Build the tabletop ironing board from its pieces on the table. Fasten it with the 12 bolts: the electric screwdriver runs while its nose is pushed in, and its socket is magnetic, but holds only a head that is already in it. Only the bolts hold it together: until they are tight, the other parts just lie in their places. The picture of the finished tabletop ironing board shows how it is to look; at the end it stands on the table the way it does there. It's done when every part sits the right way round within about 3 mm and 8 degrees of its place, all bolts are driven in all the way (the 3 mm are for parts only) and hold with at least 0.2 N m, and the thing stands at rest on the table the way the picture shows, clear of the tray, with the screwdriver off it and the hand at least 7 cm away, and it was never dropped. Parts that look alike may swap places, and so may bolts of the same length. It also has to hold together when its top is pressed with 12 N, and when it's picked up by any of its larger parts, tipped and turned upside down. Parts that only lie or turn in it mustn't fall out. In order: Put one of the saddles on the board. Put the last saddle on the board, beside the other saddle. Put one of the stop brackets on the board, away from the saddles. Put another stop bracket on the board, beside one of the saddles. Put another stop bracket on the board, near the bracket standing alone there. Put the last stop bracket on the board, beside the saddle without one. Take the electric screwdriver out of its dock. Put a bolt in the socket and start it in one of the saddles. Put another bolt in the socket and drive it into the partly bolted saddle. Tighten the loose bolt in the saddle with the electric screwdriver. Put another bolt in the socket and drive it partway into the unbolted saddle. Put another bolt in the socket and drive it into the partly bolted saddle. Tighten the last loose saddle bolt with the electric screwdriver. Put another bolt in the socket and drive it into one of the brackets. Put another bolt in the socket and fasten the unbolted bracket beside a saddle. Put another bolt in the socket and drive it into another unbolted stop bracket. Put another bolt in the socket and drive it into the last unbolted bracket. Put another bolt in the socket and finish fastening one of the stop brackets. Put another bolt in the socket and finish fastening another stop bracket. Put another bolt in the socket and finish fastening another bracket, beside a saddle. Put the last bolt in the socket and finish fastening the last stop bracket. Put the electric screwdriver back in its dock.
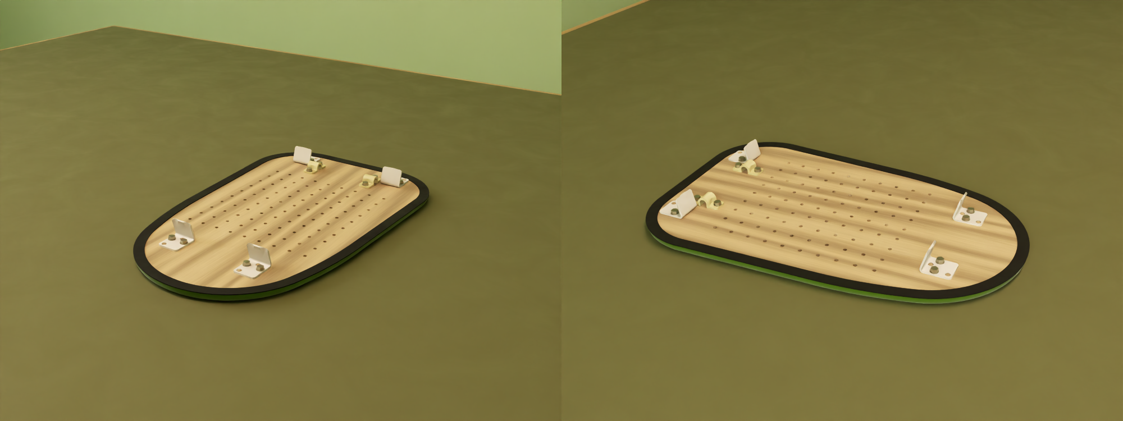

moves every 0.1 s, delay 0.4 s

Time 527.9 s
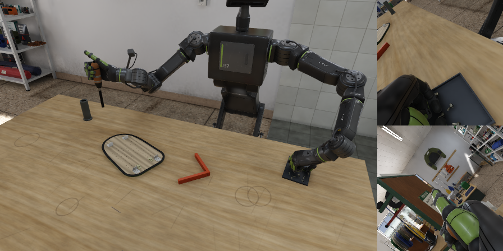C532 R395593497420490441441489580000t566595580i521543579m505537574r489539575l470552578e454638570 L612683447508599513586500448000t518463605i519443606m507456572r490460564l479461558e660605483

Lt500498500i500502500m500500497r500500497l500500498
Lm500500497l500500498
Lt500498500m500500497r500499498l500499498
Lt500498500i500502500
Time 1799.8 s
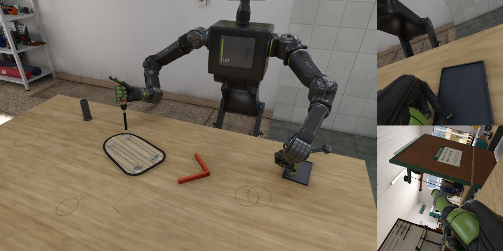C532 R420620512466458416407506535000t565595580i522532566m506529560r489526558l471544573e452629614 L599679441515599500496500400003t518466607i518440608m506456574r490459566l479461559e627606472

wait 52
L500499501
L493497501
L484495501
L480494501
L482495501
L490496500
hold
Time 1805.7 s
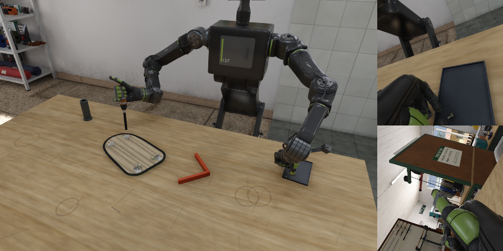C532 R420620512466458416407506535000t565595580i522532566m506529560r489526558l471544573e452629614 L597678441515599500497500400003t518466607i518439608m506456574r490459566l479461559e625606472

hold
L501499501
hold
hold
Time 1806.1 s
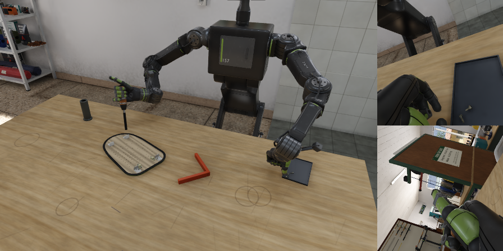C532 R420621512466458416407506535000t565595580i522532566m506529560r489526558l471544573e452629614 L591677441515599500497500400003t518466607i518440608m506456574r490459566l479461559e621606471

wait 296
L504500501
L514502501
L522503502
L524503502
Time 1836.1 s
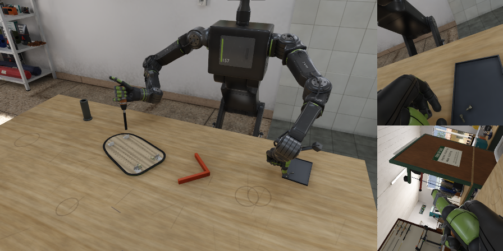C532 R420620512466458416407506535000t565595580i522532566m506529560r489526558l471544573e452629614 L591677441515599500497500400003t518466607i518440608m506456574r490459566l479461559e621606471

L519503502
hold
L503500501
hold
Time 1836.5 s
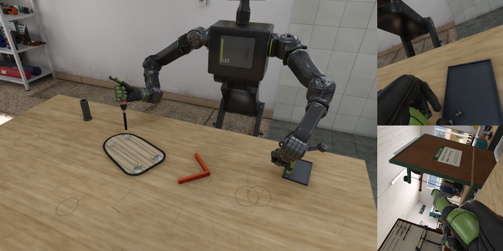C532 R420620512466458416407506535000t565595580i522532566m506529560r489526558l471544573e452629614 L598678441515599500497500400003t518466607i518440608m506456574r490459566l479461559e627606472

hold
hold
hold
hold
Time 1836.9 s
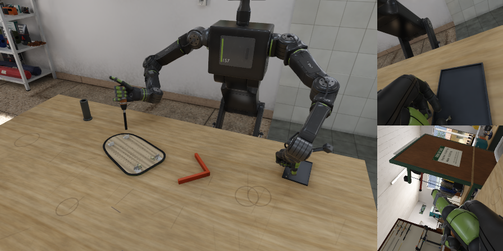C532 R420620512466458416407506535000t565595580i522532566m506529560r489526558l471544573e452629614 L600679441515599500497500400003t518466607i518440608m506456574r490459566l479461559e629606472

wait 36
L501500501500501500500
L503504500
L504507499500502500500
L503507499
L501505500
L501504501
L501503501
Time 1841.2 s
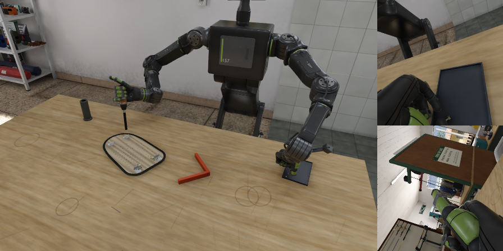C532 R420620512466458416407506535000t565595580i522532566m506529560r489526558l471544573e452629614 L601680441515599500495501400003t518466607i518440608m506456574r490459566l479461559e628607472

L501502501
L501502501
L501502500
L501503500
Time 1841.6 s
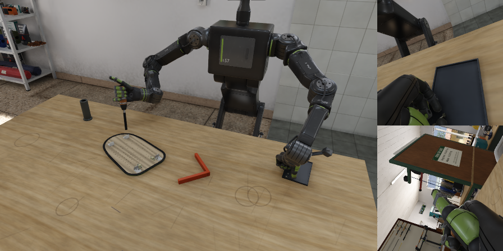C532 R420620512466458416407506535000t565595580i522532566m506529560r489526558l471544573e452629614 L601683441515599500494501400003t518466607i518440608m506456574r490459566l479461559e627608472

hold
hold
hold
Li500500501
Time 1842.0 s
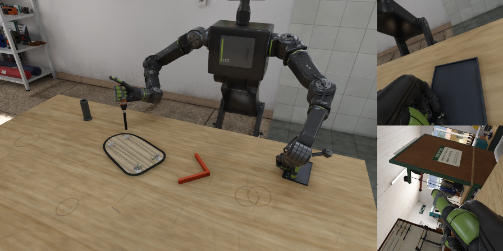C532 R420620512466458416407506535000t565595580i522532566m506529560r489526558l471544573e452629614 L601683441515599500494500400003t518466606i518440607m506456574r490459566l479461559e626608472

Lt500501501
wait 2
Lt500500501i500501501
Lt500499500i500502500m500500499r500500499
Lt500496498i501504498m500500497r500500497l500500497
hold
Lt500497499i500503499m500500497r500500497
Lm500500497r500500497l501499498
Lt500499501m500500497l501499498
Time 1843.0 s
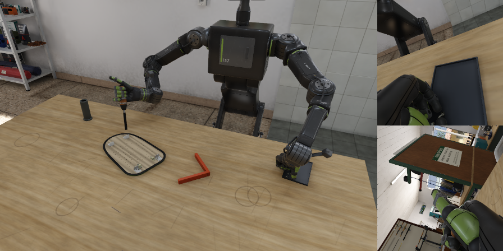C532 R420620512466458416407506535000t565595580i522532566m506529560r489526558l471544573e452629614 L601683441515599500494500400001t518464605i519442607m506456573r490459565l479461559e626608472

Lt500499501i500501501m500500497r500500497l500499498
Lt500498500m500500497l500500498
Li500501500m500500497r500499497l500500498
Lt500498500i500502500m500500497l500500498
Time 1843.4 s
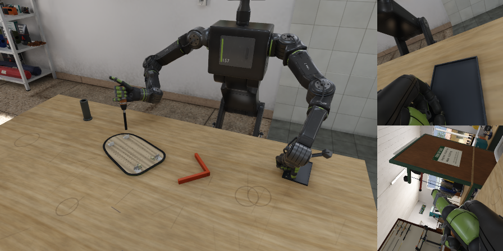C532 R420620512466458416407506535000t565595580i522532566m506529560r489526558l471544573e452629614 L601684441515599500494500400000t518461604i519445605m507456569r490459561l479460555e626609472

Lm500500497r500499498l500499498
Lm500499498r500499498
Lt500498500i500502500l500499499
Lm500499499r499499499
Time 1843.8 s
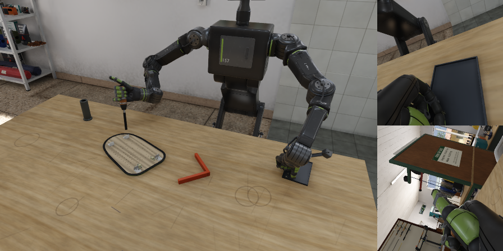C532 R420620512466458416407506535000t565595580i522532566m506529560r489526558l471544573e452629614 L601684441515599500494500400000t518460604i519446606m507456565r490459558l479460553e626609472

hold
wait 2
L501500501
L501498501m500500501
L501495501t500499500i500501500m500501502r500500501l500500501
